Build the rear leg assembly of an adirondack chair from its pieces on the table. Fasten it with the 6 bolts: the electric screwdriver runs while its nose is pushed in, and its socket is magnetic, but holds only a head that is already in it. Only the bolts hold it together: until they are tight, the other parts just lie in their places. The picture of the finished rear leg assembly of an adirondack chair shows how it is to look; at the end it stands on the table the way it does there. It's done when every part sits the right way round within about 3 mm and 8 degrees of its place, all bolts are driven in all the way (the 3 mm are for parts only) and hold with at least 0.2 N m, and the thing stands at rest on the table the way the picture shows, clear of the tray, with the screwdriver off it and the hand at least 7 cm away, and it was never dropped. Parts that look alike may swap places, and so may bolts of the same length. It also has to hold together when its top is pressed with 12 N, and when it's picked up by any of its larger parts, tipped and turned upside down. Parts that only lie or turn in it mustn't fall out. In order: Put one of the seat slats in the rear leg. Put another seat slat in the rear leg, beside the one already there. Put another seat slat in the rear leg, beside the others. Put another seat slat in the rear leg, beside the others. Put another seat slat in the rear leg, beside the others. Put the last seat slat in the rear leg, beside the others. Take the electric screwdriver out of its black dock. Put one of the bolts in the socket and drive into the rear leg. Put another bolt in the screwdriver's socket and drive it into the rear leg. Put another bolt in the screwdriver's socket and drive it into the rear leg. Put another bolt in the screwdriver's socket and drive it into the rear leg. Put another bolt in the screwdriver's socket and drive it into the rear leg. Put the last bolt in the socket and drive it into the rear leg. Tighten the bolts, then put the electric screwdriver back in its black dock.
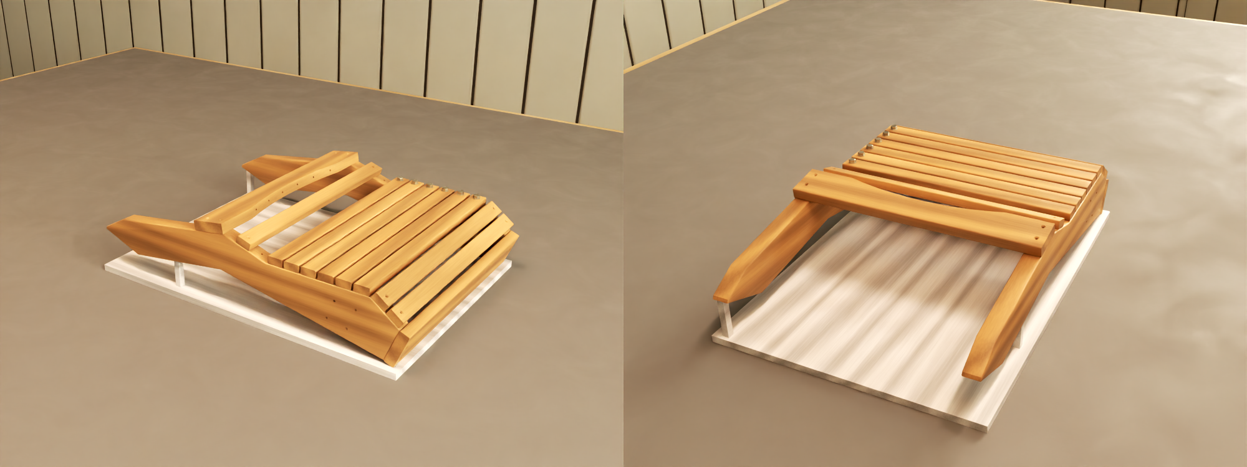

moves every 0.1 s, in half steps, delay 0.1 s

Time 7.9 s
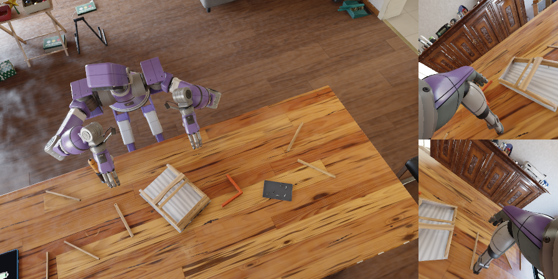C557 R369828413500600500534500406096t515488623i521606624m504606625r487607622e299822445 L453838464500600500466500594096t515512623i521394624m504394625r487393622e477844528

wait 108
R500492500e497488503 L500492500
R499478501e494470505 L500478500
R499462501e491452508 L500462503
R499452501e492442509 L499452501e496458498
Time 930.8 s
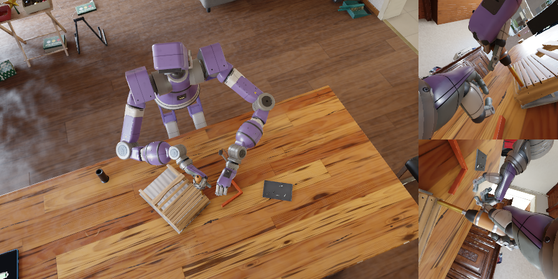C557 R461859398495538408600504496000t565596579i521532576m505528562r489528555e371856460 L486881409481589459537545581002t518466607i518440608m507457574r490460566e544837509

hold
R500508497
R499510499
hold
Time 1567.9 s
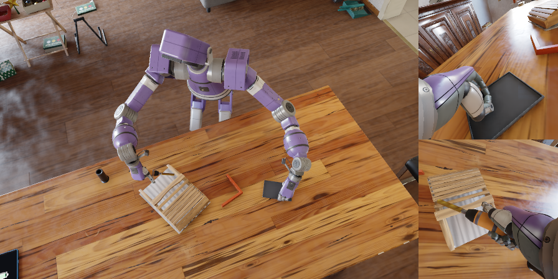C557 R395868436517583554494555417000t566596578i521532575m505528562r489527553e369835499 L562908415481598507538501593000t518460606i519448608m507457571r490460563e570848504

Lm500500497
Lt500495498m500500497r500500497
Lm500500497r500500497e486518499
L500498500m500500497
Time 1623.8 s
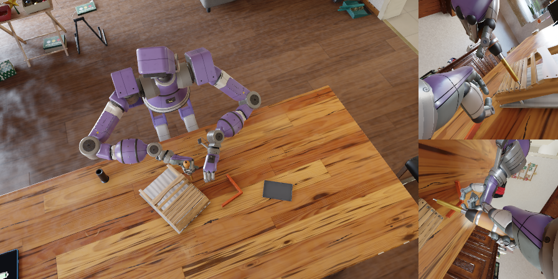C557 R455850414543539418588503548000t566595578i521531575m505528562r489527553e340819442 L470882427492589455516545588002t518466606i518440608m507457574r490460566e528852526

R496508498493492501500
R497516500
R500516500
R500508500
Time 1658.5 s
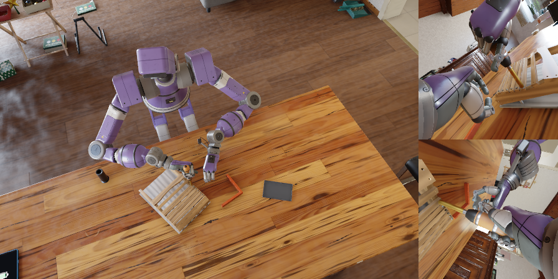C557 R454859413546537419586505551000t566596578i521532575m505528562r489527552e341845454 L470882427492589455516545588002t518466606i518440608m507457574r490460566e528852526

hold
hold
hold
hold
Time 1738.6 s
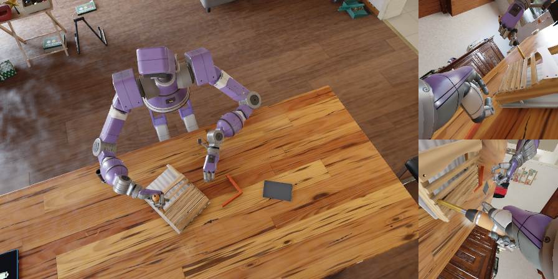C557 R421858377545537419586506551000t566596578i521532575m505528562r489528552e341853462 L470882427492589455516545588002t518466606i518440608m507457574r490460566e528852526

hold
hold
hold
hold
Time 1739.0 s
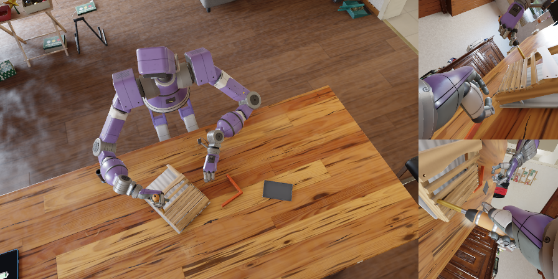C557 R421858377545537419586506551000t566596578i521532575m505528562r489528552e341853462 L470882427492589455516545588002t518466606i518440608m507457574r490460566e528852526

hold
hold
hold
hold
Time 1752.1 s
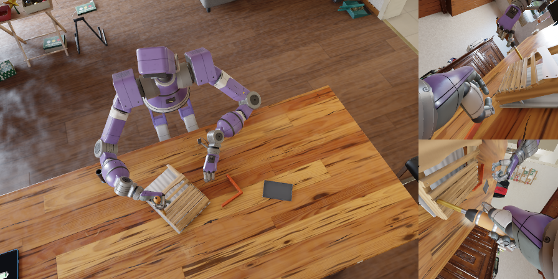C557 R423858375545537419586506551000t566596578i521532575m505528562r489528552e343853459 L470882427492589455516545588002t518466606i518440608m507457574r490460566e528852526

hold
hold
hold
hold
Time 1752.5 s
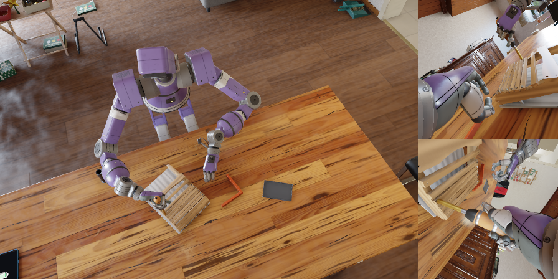C557 R423858375545537419586506551000t566596578i521532575m505528562r489528552e343853459 L470882427492589455516545588002t518466606i518440608m507457574r490460566e528852526

hold
hold
hold
hold
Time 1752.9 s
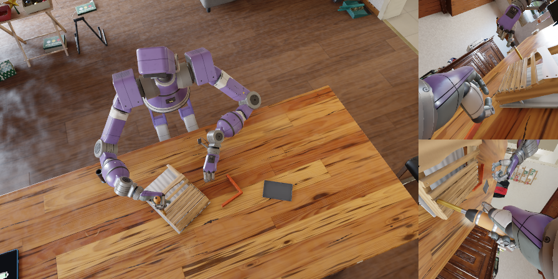C557 R423858375545537419586506551000t566596578i521532575m505528562r489528552e343853459 L470882427492589455516545588002t518466606i518440608m507457574r490460566e528852526

hold
hold
hold
hold
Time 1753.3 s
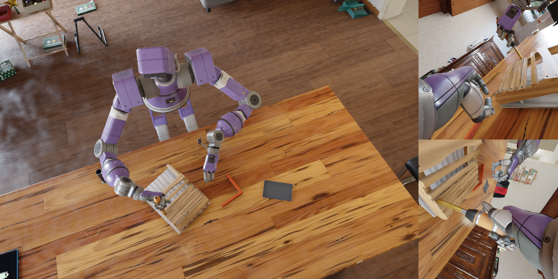C557 R423858375545537419586506551000t566596578i521532575m505528562r489528552e343853459 L470882427492589455516545588002t518466606i518440608m507457574r490460566e528852526

hold
hold
hold
hold
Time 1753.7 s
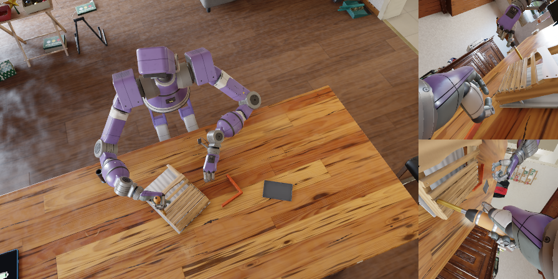C557 R423858375545537419586506551000t566596578i521532575m505528562r489528552e343853459 L470882427492589455516545588002t518466606i518440608m507457574r490460566e528852526

hold
hold
hold
hold
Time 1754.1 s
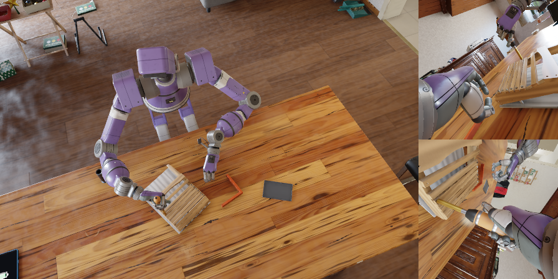C557 R423858375545537419586506551000t566596578i521532575m505528562r489528552e343853459 L470882427492589455516545588002t518466606i518440608m507457574r490460566e528852526

hold
hold
hold
hold
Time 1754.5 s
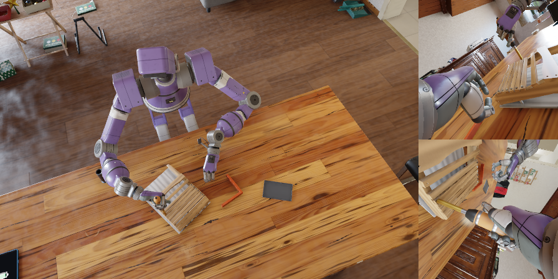C557 R423858375545537419586506551000t566596578i521532575m505528562r489528552e343853459 L470882427492589455516545588002t518466606i518440608m507457574r490460566e528852526

hold
hold
hold
hold
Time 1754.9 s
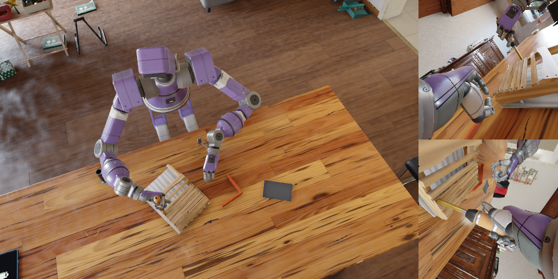C557 R423858375545537419586506551000t566596578i521532575m505528562r489528552e343853459 L470882427492589455516545588002t518466606i518440608m507457574r490460566e528852526

hold
hold
hold
hold
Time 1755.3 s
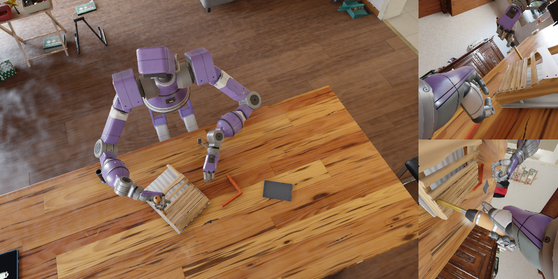C557 R423858375545537419586506551000t566596578i521532575m505528562r489528552e343853459 L470882427492589455516545588002t518466606i518440608m507457574r490460566e528852526

hold
hold
hold
hold
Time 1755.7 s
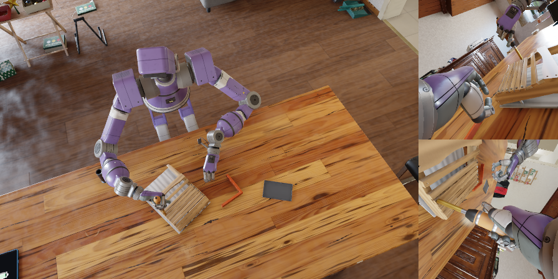C557 R423858375545537419586506551000t566596578i521532575m505528562r489528552e343853459 L470882427492589455516545588002t518466606i518440608m507457574r490460566e528852526

hold
hold
hold
hold
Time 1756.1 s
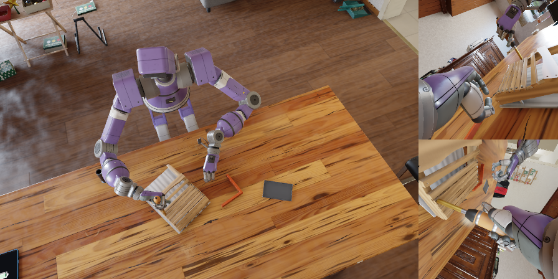C557 R423858375545537419586506551000t566596578i521532575m505528562r489528552e343853459 L470882427492589455516545588002t518466606i518440608m507457574r490460566e528852526

hold
hold
hold
hold
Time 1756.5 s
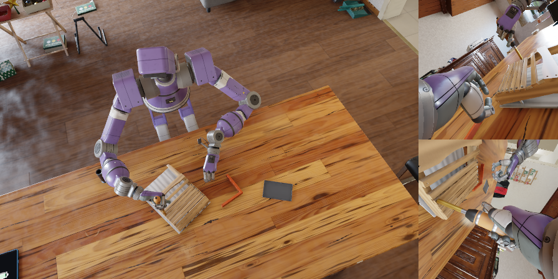C557 R423858375545537419586506551000t566596578i521532575m505528562r489528552e343853459 L470882427492589455516545588002t518466606i518440608m507457574r490460566e528852526

hold
hold
hold
hold
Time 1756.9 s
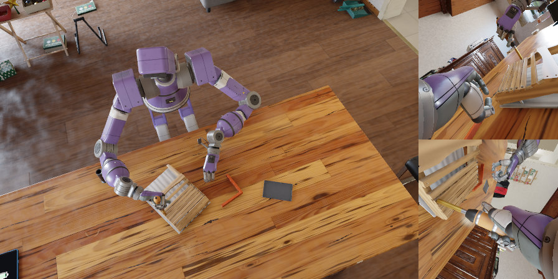C557 R423858375545537419586506551000t566596578i521532575m505528562r489528552e343853459 L470882427492589455516545588002t518466606i518440608m507457574r490460566e528852526

hold
hold
hold
hold
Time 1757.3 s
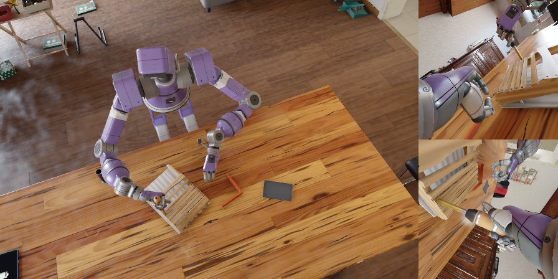C557 R423858375545537419586506551000t566596578i521532575m505528562r489528552e343853459 L470882427492589455516545588002t518466606i518440608m507457574r490460566e528852526

hold
hold
hold
hold
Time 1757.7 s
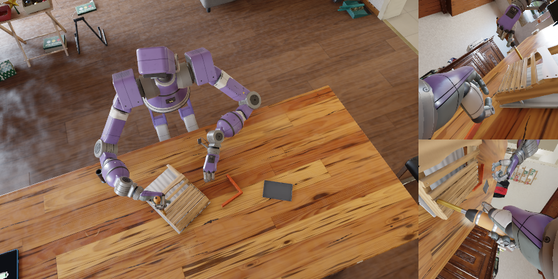C557 R423858375545537419586506551000t566596578i521532575m505528562r489528552e343853459 L470882427492589455516545588002t518466606i518440608m507457574r490460566e528852526

hold
hold
hold
hold
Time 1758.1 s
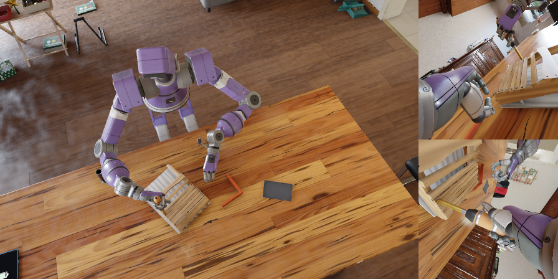C557 R423858375545537419586506551000t566596578i521532575m505528562r489528552e343853459 L470882427492589455516545588002t518466606i518440608m507457574r490460566e528852526

hold
hold
hold
hold
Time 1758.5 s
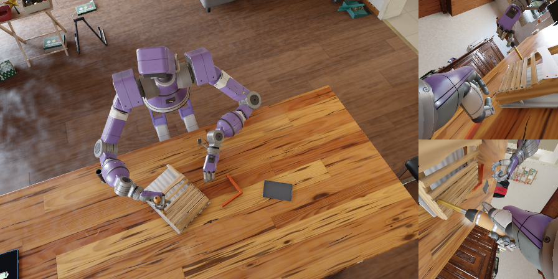C557 R423858375545537419586506551000t566596578i521532575m505528562r489528552e343853459 L470882427492589455516545588002t518466606i518440608m507457574r490460566e528852526

hold
hold
hold
hold
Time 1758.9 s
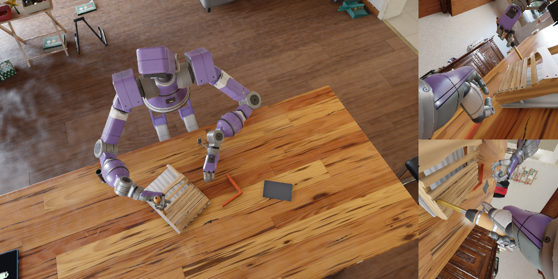C557 R423858375545537419586506551000t566596578i521532575m505528562r489528552e343853459 L470882427492589455516545588002t518466606i518440608m507457574r490460566e528852526

hold
hold
hold
hold
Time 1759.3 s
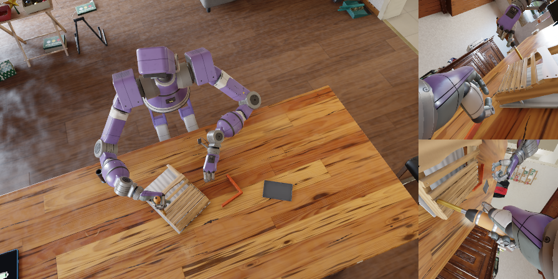C557 R423858375545537419586506551000t566596578i521532575m505528562r489528552e343853459 L470882427492589455516545588002t518466606i518440608m507457574r490460566e528852526

hold
hold
hold
hold
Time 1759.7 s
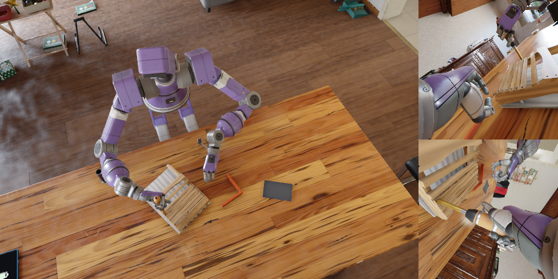C557 R423858375545537419586506551000t566596578i521532575m505528562r489528552e343853459 L470882427492589455516545588002t518466606i518440608m507457574r490460566e528852526

hold
hold
hold
hold
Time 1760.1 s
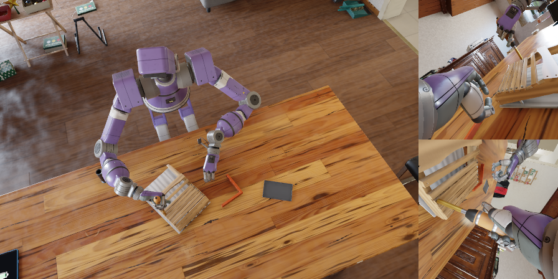C557 R423858375545537419586506551000t566596578i521532575m505528562r489528552e343853459 L470882427492589455516545588002t518466606i518440608m507457574r490460566e528852526

hold
hold
hold
hold
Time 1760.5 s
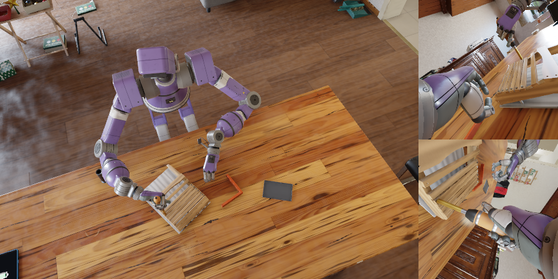C557 R423858375545537419586506551000t566596578i521532575m505528562r489528552e343853459 L470882427492589455516545588002t518466606i518440608m507457574r490460566e528852526

hold
hold
hold
hold
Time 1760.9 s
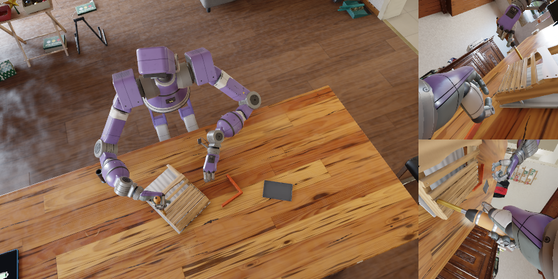C557 R423858375545537419586506551000t566596578i521532575m505528562r489528552e343853459 L470882427492589455516545588002t518466606i518440608m507457574r490460566e528852526

R499498501
R499496501
R501494499
R506494495
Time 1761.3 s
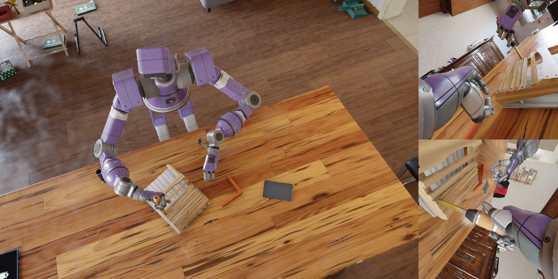C557 R423857375545537419586506551000t566596578i521532575m505528562r489528552e343853459 L470882427492589455516545588002t518466606i518440608m507457574r490460566e528852526

R510494494
R512496492
R512498492
R510502494
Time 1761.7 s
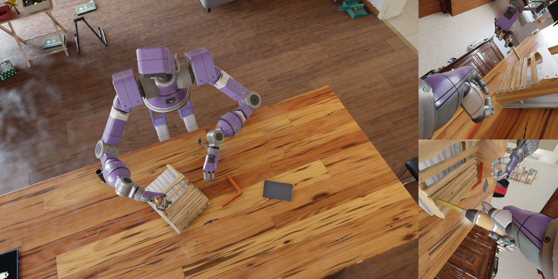C557 R425857373545537419586506551000t566596578i521532575m505528562r489528552e345852458 L470882427492589455516545588002t518466606i518440608m507457574r490460566e528852526

R507502496
R503502497
R501502499
hold
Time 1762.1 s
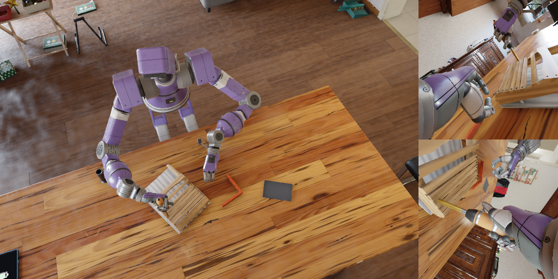C557 R426857372545536419586506551000t566596578i521532575m505528562r489528552e346853457 L470882427492589455516545588002t518466606i518440608m507457574r490460566e528852526

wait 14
R500500500
R500502500
hold
R500502503
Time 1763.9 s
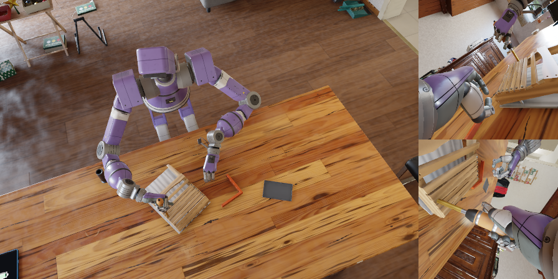C557 R426858372545536419586506551000t566596578i521532575m505528562r489528552e347853457 L470882427492589455516545588002t518466606i518440608m507457574r490460566e528852526

R501502501
R500502500
R500498500
hold
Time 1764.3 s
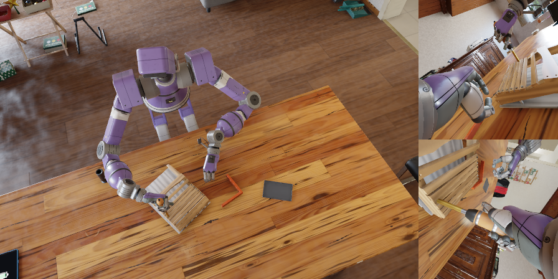C557 R426858372545537419586506551000t566596578i521532575m505528562r489528552e347853457 L470882427492589455516545588002t518466606i518440608m507457574r490460566e528852526

hold
hold
hold
hold
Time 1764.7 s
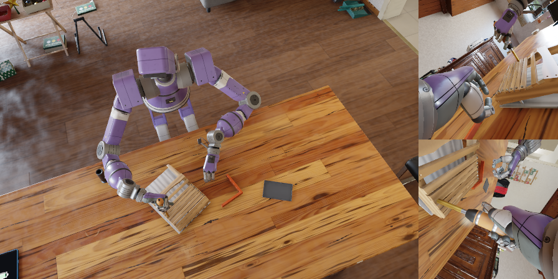C557 R427858372545537419586506551000t566596578i521532575m505528562r489528552e347853457 L470882427492589455516545588002t518466606i518440608m507457574r490460566e528852526

hold
hold
R499500501
hold
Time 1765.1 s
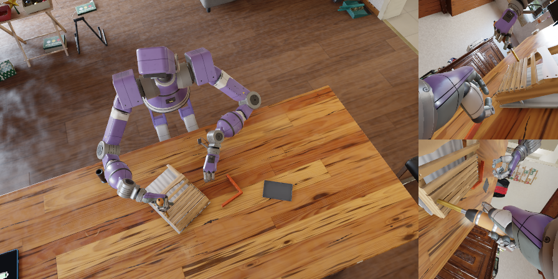C557 R427858372545536419586506551000t566596578i521532575m505528562r489528552e347853457 L470882427492589455516545588002t518466606i518440608m507457574r490460566e528852526

R497498503
R497498503
R497498503
hold
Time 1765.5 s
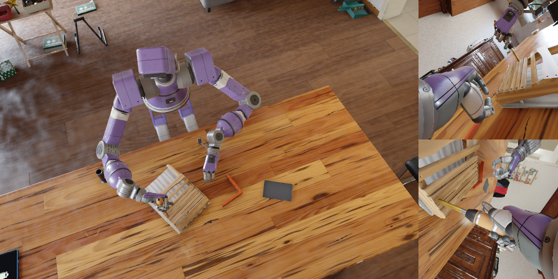C557 R426858373545536419586506551000t566596578i521532575m505528562r489528552e346853458 L470882427492589455516545588002t518466606i518440608m507457574r490460566e528852526

hold
R499500501
hold
hold
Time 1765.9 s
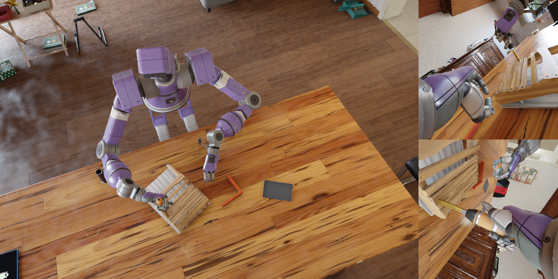C557 R426858373545536419586506551000t566596578i521532575m505528562r489528552e346853458 L470882427492589455516545588002t518466606i518440608m507457574r490460566e528852526

hold
hold
hold
hold
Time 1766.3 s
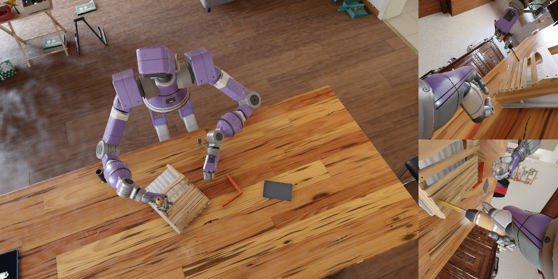C557 R426858373545536419586506551000t566596578i521532575m505528562r489528552e346853458 L470882427492589455516545588002t518466606i518440608m507457574r490460566e528852526

hold
hold
hold
hold
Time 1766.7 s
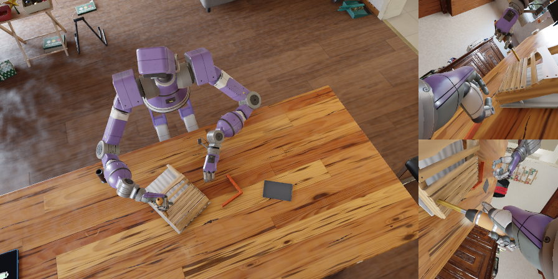C557 R426858373545536419586506551000t566596578i521532575m505528562r489528552e346853458 L470882427492589455516545588002t518466606i518440608m507457574r490460566e528852526

hold
hold
hold
hold
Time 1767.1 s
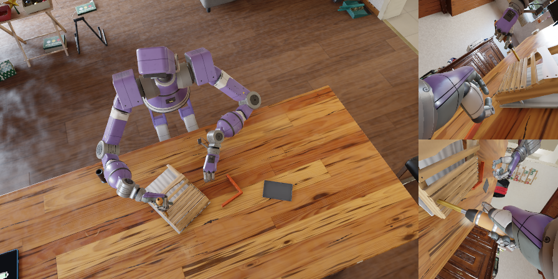C557 R426858373545536419586506551000t566596578i521532575m505528562r489528552e346853458 L470882427492589455516545588002t518466606i518440608m507457574r490460566e528852526

hold
hold
hold
hold
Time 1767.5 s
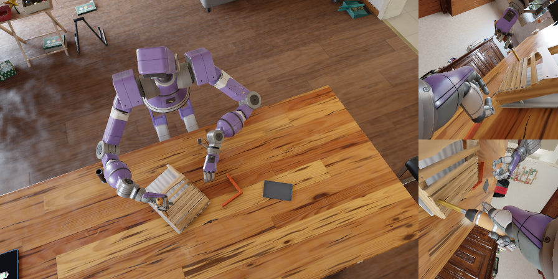C557 R426858373545536419586506551000t566596578i521532575m505528562r489528552e346853458 L470882427492589455516545588002t518466606i518440608m507457574r490460566e528852526

hold
hold
hold
hold
